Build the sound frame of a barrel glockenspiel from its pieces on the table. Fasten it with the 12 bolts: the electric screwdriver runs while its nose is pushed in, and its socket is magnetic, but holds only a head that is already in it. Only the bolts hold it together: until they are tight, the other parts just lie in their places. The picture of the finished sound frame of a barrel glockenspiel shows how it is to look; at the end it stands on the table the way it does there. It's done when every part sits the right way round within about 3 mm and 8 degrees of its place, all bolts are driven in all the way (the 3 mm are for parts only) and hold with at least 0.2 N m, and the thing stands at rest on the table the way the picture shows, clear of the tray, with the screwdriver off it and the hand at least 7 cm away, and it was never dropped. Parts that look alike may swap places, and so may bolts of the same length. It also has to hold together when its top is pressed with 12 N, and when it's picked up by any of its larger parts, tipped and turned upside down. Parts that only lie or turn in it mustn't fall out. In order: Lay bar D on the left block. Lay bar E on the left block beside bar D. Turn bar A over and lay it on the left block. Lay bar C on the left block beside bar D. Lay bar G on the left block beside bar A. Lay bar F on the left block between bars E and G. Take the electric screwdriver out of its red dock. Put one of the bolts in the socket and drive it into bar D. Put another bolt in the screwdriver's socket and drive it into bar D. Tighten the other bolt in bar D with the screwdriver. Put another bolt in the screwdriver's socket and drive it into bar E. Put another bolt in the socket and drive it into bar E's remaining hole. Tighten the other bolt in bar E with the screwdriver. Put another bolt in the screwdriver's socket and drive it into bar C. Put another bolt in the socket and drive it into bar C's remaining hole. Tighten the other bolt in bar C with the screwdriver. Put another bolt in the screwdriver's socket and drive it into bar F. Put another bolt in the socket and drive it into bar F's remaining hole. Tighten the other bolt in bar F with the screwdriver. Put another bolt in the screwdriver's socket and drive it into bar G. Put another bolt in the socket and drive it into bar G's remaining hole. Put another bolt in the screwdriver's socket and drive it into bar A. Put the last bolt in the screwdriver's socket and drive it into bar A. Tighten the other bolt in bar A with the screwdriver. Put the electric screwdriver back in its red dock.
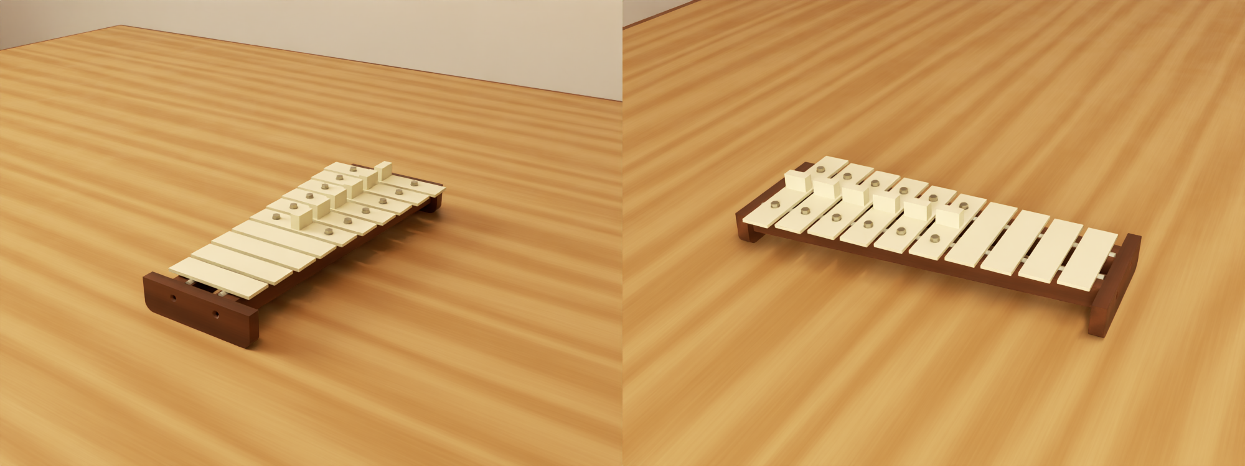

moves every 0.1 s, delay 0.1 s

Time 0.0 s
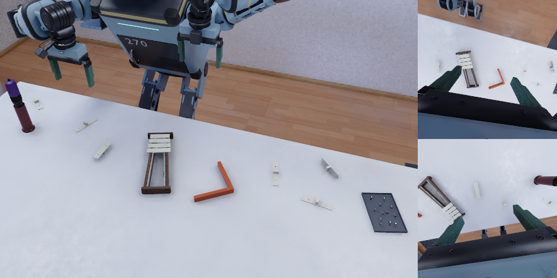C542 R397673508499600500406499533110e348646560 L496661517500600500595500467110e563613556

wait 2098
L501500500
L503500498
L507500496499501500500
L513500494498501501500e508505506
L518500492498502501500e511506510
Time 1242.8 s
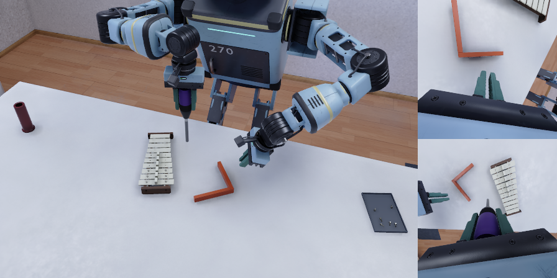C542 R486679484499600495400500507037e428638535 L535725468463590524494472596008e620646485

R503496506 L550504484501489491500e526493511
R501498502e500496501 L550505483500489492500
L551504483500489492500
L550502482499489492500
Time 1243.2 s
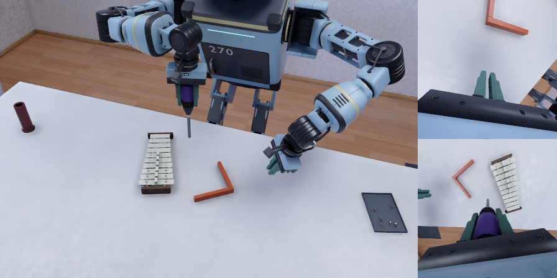C542 R487678486499600495400500507037e428636535 L557727461470594519475473593008e631644491

L551505483500489491500
L550503482499488492500e523508514
L548503484498488492500
L549502484498488492500e521510515
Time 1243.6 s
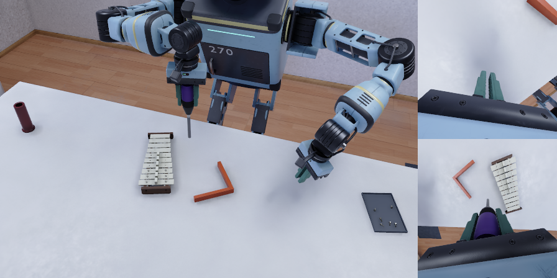C542 R487679486500600496400500507037e428638535 L580729454479597514455478587008e641646497

Re500495501 L549500483498489493500
L550503484499488493500e515505512
Re500496501 L548503483498488493500
L550507485498488493500e513512511
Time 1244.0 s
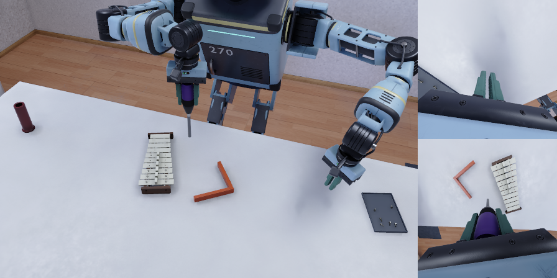C542 R487679486499600496400500507037e428638535 L602730447488599509438486577008e648649503

Re500496501 L548501482496488494500
L549504485497488493500e508507508
Re500497501 L546502483497489494500
L541506487498490495500
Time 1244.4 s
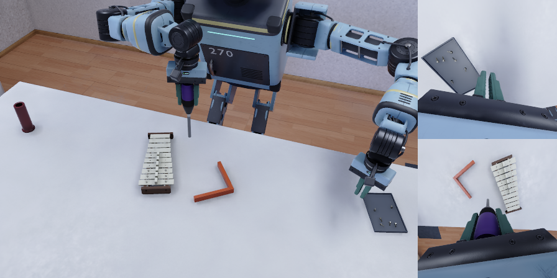C542 R487679486499600496400500507037e428638535 L624732440496600503424495565008e652652506

L528508489497493496500
L515516495
L506516498499499499500
L502513499
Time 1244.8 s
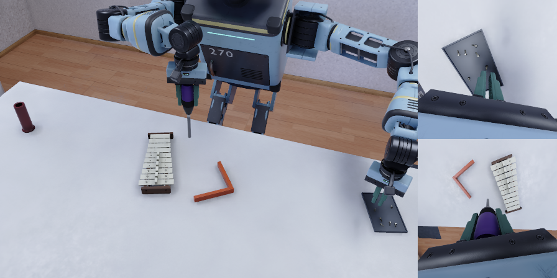C542 R487678486499600496400500507037e428637535 L632737437500600500420500560008e651653506

L500507500
L499502500500500500500
hold
hold
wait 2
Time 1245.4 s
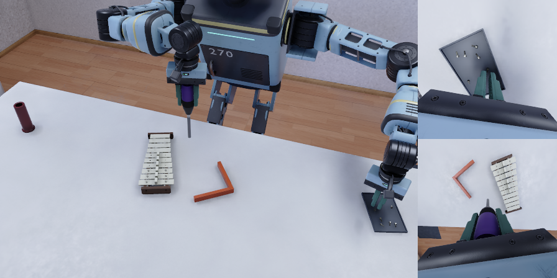C542 R487678486499600496400500507037e428637535 L632739437500600500420500560008e651654505

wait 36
L500502500
L501505500500501500500
L501506500
L500506500e500506500
L500505500
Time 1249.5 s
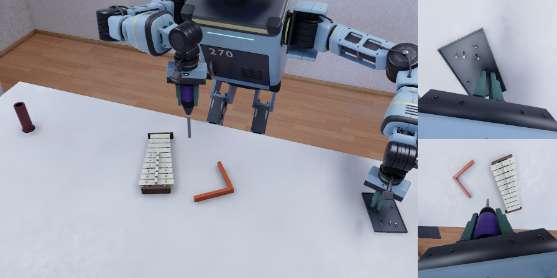C542 R487678486499600496400500507037e428637535 L632741437500600500420500561008e650655505

L501503501
hold
hold
L500500500500500500492
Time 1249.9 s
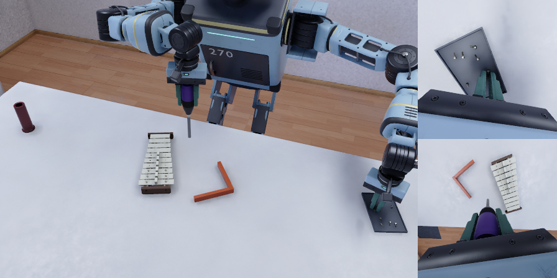C542 R487678486499600496400500507037e428637535 L632742437500600500420500560008e651656505

hold
hold
hold
hold
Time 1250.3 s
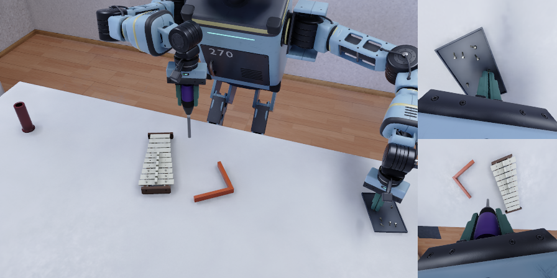C542 R487678486499600496400500507037e428637535 L632742437500600500420500560002e650656505

hold
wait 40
L500497500
L500492500
L498484500500501501500
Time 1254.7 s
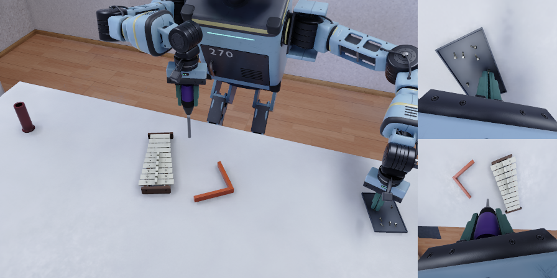C542 R487678486499600496400500507037e428637535 L632740437500600500420500560002e651655505

L494477502501502502500
L483478507502504504500
L466486513503508509500
L454493516503511513500
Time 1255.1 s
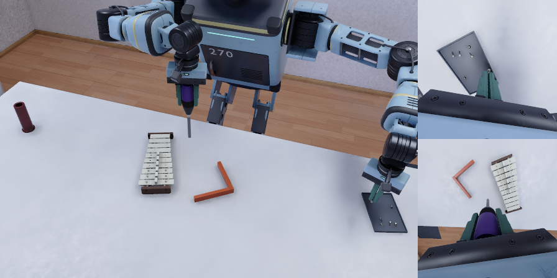C542 R487678486499600496400500507037e428637535 L624732439492600502425493566002e653654508

L450497518504512514500
L448498519503512515500e497500496
L447498519502512515500
L447497519501512516500
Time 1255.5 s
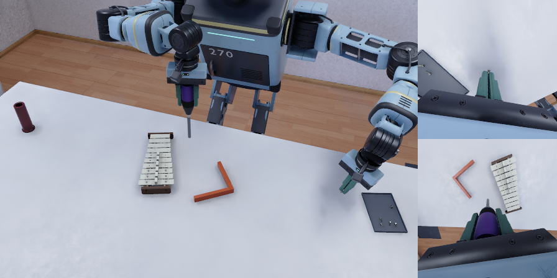C542 R487678486499600496400500507037e428637535 L601730447472596509442475578002e652654506

L448498519501512516500
L449498519500512516500
L448497519500511516500e493503493
L448496520499511517500
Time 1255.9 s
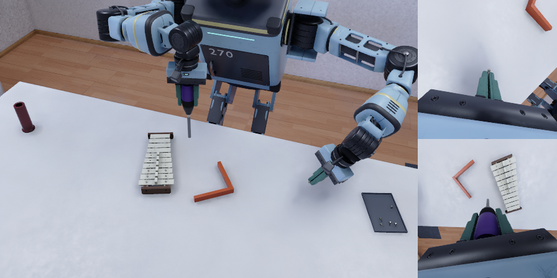C542 R487678486499600496400500507037e428637535 L578729455453587516464464586002e649657504

L448496520498511517500
L449497519498510517500
L450496518498509517500e488509490
L449496519497509517500
